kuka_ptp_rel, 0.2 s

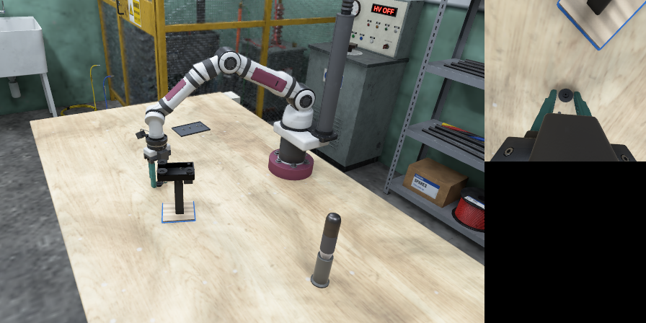R joints 13 58 75 -15 56 -133, 483 -116 15, 1 0 -100, 97 26 1, 34. Camera 830 913 728, -48 -72 -50, -85 52 6

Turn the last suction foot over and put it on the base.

GRIP(32.9)
